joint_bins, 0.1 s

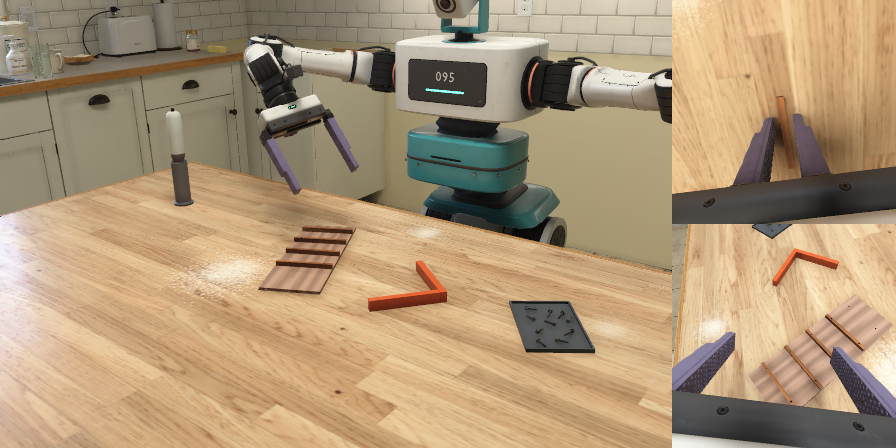R joints 105 44 -100 95 -53 54 -28, 508 -52 900, 9 67 -74, 94 -29 -15, 126. L joints 104 63 -122 32 -69 85 -125, 437 696 782, 0 0 -100, -100 0 0, 24. Torso joints 210. Base. Camera 1455 799 1275, -71 -62 -35, -65 76 -3

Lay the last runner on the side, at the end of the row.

120 142 138 137 137 129 105 250 128 128 128 128 128 128 128 48 128 128 128 128
